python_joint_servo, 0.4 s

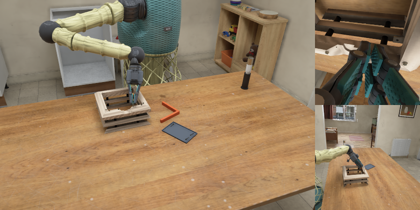R joints 74 77 93 128 -141 -79 -97, 666 -449 128, 55 -33 -76, 44 90 -7, 5. Torso joints 628. Base. Camera 1705 -862 816, -74 39 -54, 46 89 1
arm.servo_j([1.292, 1.350, 1.622, 2.237, -2.466, -1.383, -1.695])
arm.gripper.move(0.005)
torso.move(0.628)
base.move(0.000, 0.000, 0.000)

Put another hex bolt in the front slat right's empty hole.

arm.servo_j([1.289, 1.348, 1.619, 2.236, -2.470, -1.382, -1.691])
arm.gripper.move(0.004)
